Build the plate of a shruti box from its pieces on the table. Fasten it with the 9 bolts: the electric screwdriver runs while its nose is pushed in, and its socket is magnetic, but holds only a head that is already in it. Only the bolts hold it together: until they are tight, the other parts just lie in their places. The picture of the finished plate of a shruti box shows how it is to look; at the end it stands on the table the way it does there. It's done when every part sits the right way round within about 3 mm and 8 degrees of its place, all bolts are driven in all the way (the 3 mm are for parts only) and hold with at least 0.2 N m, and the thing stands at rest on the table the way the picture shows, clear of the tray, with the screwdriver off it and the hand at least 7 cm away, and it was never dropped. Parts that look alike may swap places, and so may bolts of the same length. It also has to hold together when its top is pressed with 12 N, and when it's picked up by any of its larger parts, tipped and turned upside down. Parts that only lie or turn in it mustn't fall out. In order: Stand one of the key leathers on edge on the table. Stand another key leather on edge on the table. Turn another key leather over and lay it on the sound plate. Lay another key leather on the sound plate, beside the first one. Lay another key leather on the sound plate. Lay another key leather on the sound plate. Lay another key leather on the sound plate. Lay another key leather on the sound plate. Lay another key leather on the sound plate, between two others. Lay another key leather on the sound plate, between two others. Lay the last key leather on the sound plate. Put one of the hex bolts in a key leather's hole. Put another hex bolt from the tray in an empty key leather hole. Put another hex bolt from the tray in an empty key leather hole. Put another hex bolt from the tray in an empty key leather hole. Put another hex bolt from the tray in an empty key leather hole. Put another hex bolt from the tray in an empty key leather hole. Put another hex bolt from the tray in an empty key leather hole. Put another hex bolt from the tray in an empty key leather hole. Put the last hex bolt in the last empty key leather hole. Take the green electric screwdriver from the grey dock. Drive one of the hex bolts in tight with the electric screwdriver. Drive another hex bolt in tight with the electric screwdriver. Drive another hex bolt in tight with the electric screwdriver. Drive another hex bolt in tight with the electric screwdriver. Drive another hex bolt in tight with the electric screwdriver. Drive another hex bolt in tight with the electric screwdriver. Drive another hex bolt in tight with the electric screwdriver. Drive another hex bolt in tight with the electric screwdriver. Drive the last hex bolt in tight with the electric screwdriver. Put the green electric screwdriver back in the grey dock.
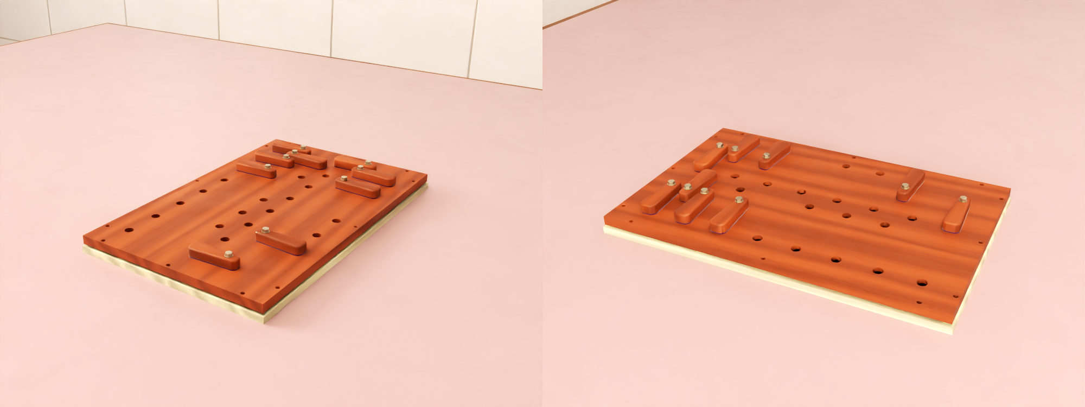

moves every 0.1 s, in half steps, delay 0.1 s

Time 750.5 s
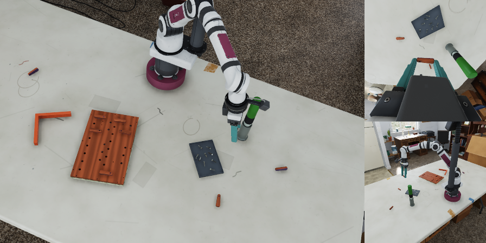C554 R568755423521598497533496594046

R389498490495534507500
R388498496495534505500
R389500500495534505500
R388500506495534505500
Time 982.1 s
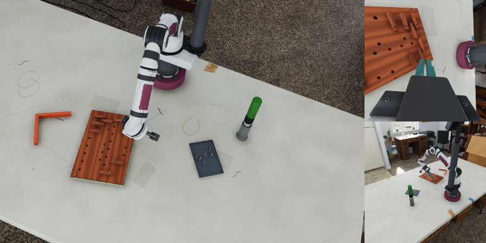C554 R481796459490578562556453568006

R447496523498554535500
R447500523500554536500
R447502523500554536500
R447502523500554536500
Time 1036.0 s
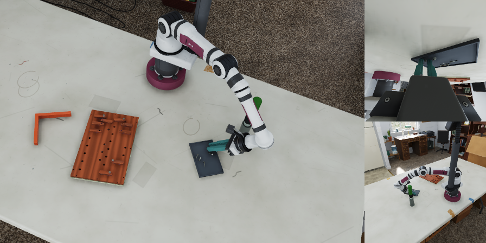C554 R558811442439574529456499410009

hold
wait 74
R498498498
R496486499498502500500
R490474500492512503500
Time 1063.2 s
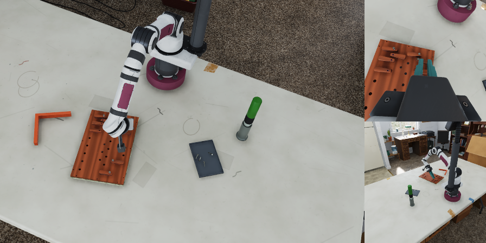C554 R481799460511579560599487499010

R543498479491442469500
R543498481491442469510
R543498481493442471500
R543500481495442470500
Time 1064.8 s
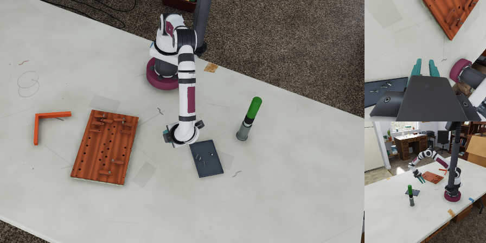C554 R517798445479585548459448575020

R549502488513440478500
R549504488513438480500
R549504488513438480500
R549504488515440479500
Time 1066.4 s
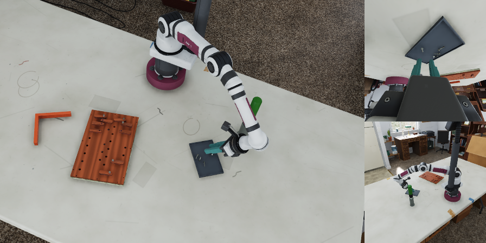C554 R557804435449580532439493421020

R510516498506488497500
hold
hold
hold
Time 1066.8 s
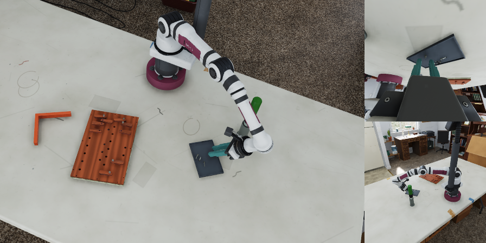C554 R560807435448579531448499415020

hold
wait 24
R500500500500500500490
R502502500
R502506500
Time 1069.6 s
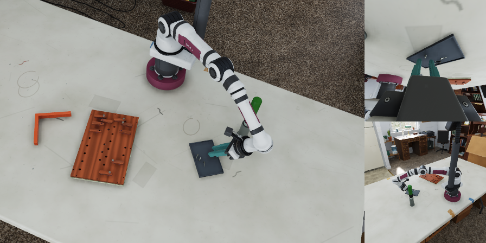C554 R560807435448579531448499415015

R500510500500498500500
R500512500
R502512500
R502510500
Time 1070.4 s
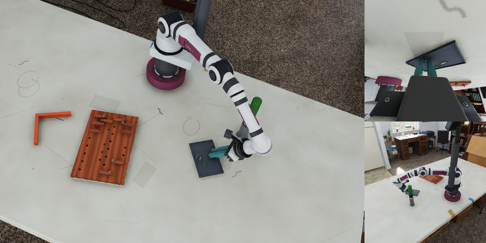C554 R560811435447579531449499414010

R500504500500498500490
hold
hold
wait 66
R498498498498502500500
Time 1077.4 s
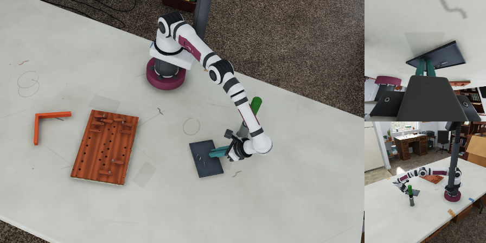C554 R560811435447579530449499414006

R496484499498504500500
R490472500494512501500
R478470502487528504500
R464474502481542509500
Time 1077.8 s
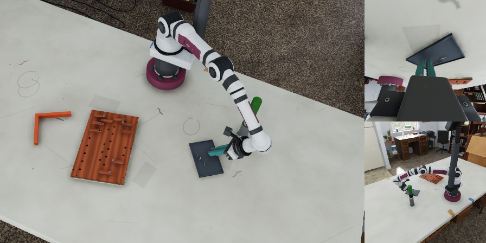C554 R558807435449580531444496417006

R456480503478552512500
R452484504476558512500
R452486504476560514500
R452488506478560516500
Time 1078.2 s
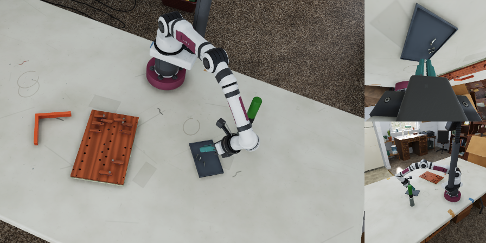C554 R549803436456582535418479447006

R452490506478560516500
R452492506480560515500
R452492506483562517500
R452494506483562519500
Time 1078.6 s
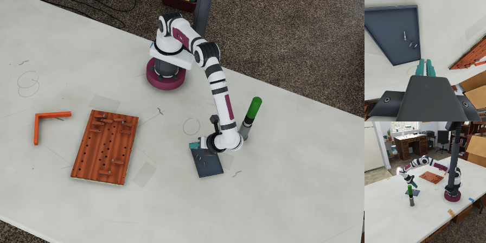C554 R540801437462584540407465485006

R452494506485560519500
R453494508485560521500
R453494508487560520500
R455494507487560522500
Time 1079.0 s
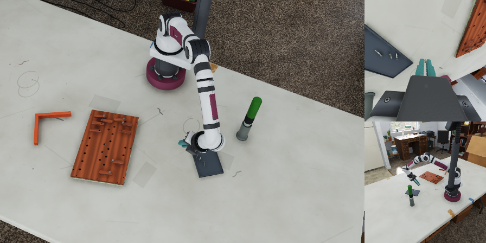C554 R528800439471584546419453536006

R455496507489562522500
R453496510492560524500
R453494510492560524500
R453494510494560523500
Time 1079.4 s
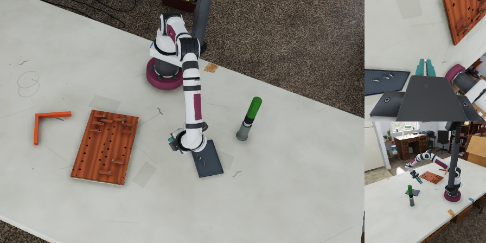C554 R519799441479584550451447569006

R453496510496560525500
R455496511496560527500
R455496511496558527500
R455496511498558527500
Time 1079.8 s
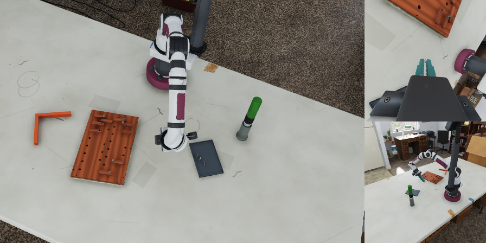C554 R510798444488583554496445583006

R453496512501560528500
R453496512503560530500
R455496511503558530500
R456496513505556530500
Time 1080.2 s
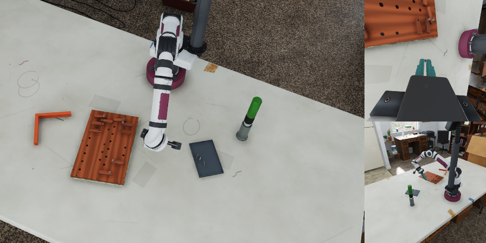C554 R500797446496581559543448574006

R456496513507556531500
R455498511507556531500
R458498513507556533500
R456498513509556533500
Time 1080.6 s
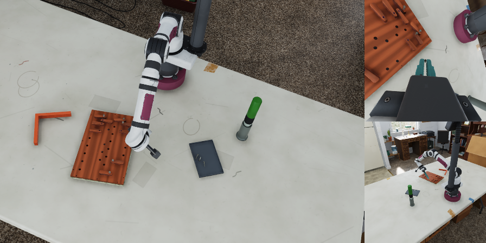C554 R491796449504578562579460546006

R456500515511554533500
R456502515514554534500
R456502515514552536500
R458506515514550534500
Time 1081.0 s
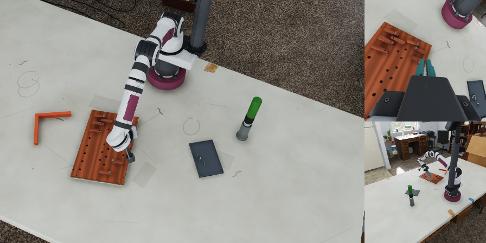C554 R484796451510575566596476512006

R462512516515546532500
R470516513512538526500
R481522507507524519500
R488522502504512510500
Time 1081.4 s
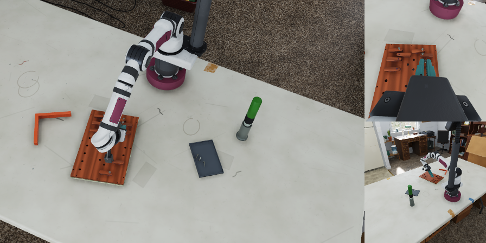C554 R476798454517571568597499477006

hold
R500504500
hold
R500500500
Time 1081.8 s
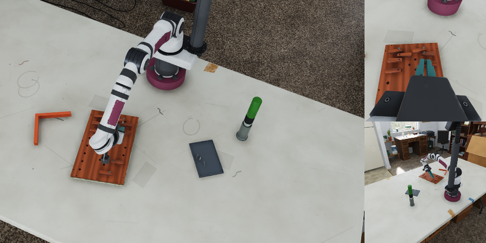C554 R475801454517571569596504472006

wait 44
R500504500
R500508498
R500508498
R500506500
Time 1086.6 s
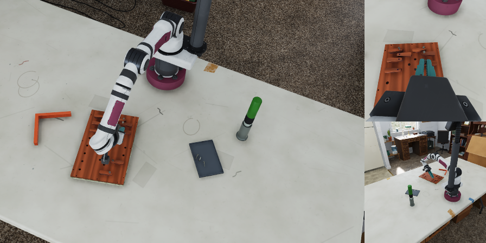C554 R475802454517571569596504472006

hold
hold
R500502500
hold
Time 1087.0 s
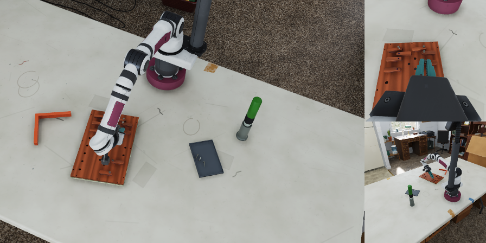C554 R475803454517571569596504472006

R500502500
R500502500
R500504500
hold
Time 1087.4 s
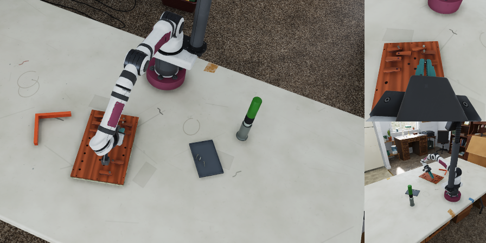C554 R475803454517571569596504472006

R500502500
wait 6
R500502500
R500504502
R501506504
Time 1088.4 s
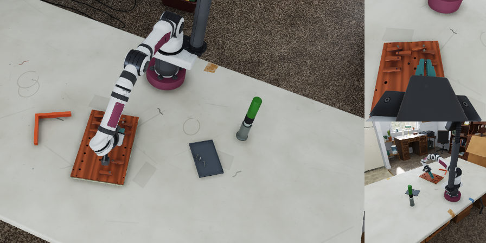C554 R475804454517571569596504472006

hold
R498502500
R498502500
hold
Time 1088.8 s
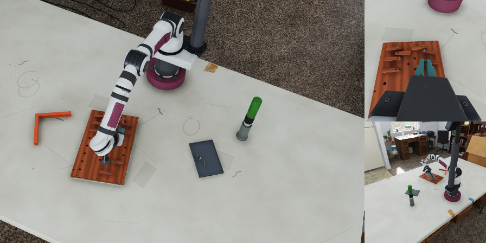C554 R475805455517571569596504472006

R500502498500500500515
R500502498500500500504
hold
hold
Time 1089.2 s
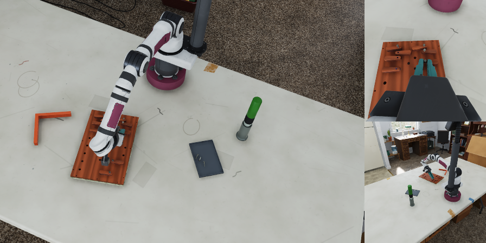C554 R474805454517571569596504472010

hold
hold
hold
hold
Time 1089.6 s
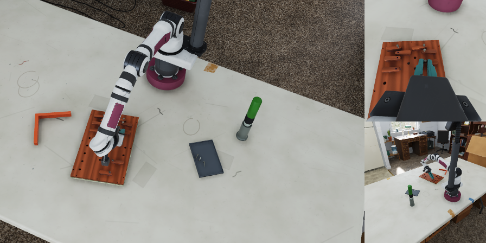C554 R475805454517571569596504472010

hold
hold
hold
hold
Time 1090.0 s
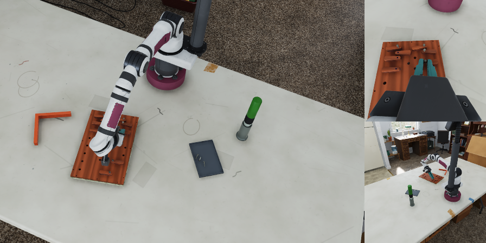C554 R475805454517571569596504472010

hold
hold
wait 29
R500498500
R500486500
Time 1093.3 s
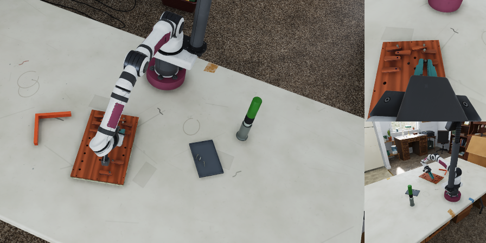C554 R475805454517571569596504472010

R502472500500496498500
R508462497498482498500
R515456493498464498500
R521460493501450496500
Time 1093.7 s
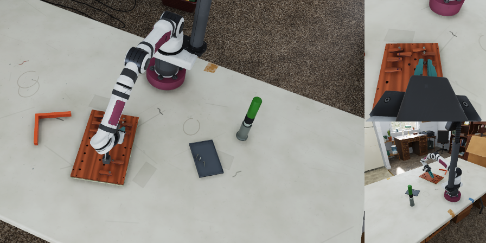C554 R475800454514571569597503477010

R525470490505440493500
R525480490509436492500
R527486490511436492500
R527490490515436491500
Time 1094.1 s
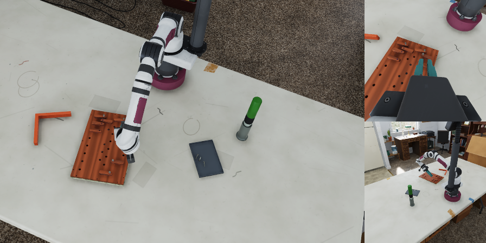C554 R480794453488570571598499518010

R527492490517438493500
R525494490519440493500
R525496490521440493510
R527498490523440492500
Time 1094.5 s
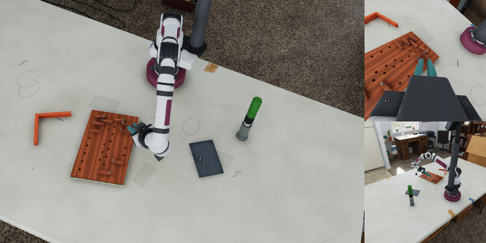C554 R485792451459563566580489560010

R527498490525442494500
R527498492528442495500
R525498492530442495500
R525498492532444497500
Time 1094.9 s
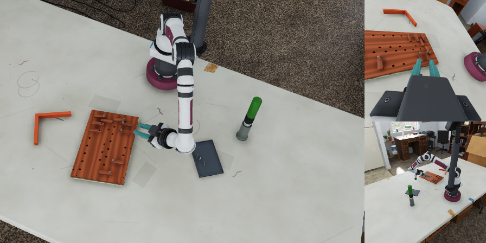C554 R490791449435554553547473584020

R525500492534444498500
R525500492536446500500
R525500490536448500500
R527500490537448502500
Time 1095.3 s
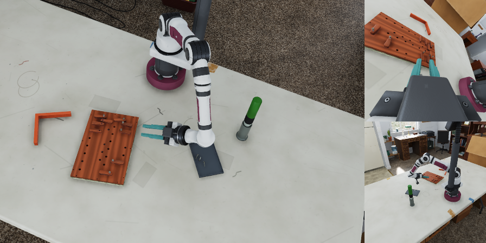C554 R494790447419545537514454587020

R527500490539448502500
R525500492541450503500
R525502490539452506500
R517502493527466506500
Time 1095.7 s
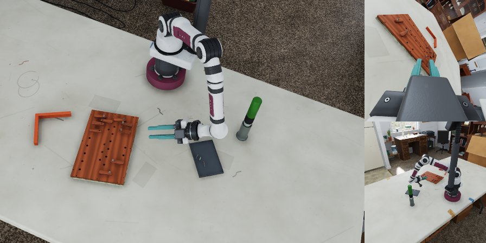C554 R500790444407535512481428567020

hold
R502500500
hold
hold
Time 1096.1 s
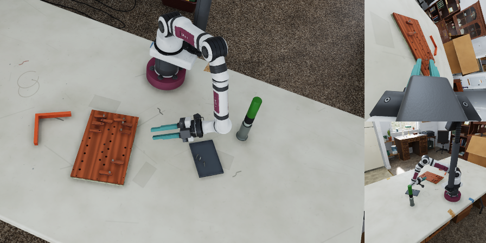C554 R502790443405532501474420554020

hold
hold
R500500500502498500500
R510500496517482503500
R521500494532464507500
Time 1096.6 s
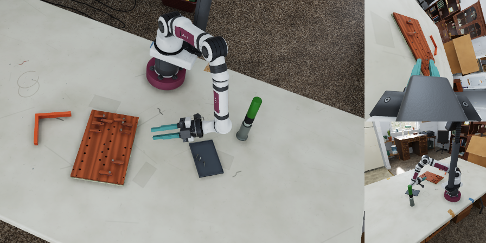C554 R502790443405532500473419553020

R525502492540454512500
R527502492545452513500
R529502491545454513500
R529500491543454515500
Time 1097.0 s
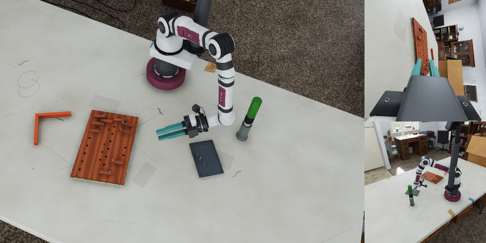C554 R507791441406527481469407521020

R529500491543454517500
R531502491543454517500
R531502491544456519500
R531502491544456519500
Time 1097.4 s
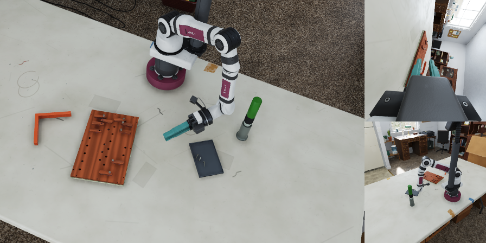C554 R515791438414526455482404477020

R531502493542456522500
R533502493540456522500
R535504492540456524500
R535504490540454524500
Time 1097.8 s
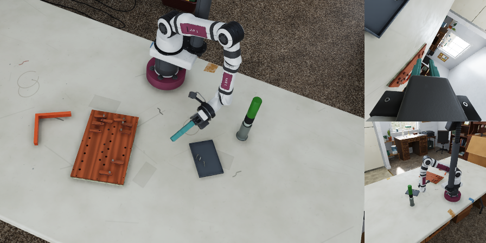C554 R522792436427530438510415448020

R535504490539454526500
R537504492539454526500
R539506494537454528500
R541508491535454529500
